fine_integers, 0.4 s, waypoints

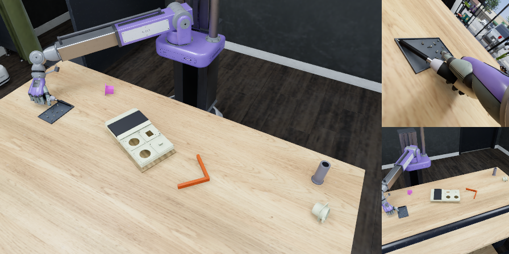R 732 -397 -6, -2 6 -100, 92 39 1, 0, tips 65 96 79, 21 42 85, 5 34 80, -11 32 76, -27 36 71. Base. Camera 1426 809 1021, -62 -33 -71, -48 88 1
73244,-39738,-642,-17072,-25838,-600,0,6540,9568,7872,2116,4190,8524,517,3416,7996,-1093,3241,7574,-2715,3634,7084,0,0,0

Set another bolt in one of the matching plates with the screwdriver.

73722,-40130,932,-17297,-26466,281,0,6424,9557,7931,2122,4034,8057,529,3394,7502,-1092,3137,7067,-2689,3642,6949,4,-17,0
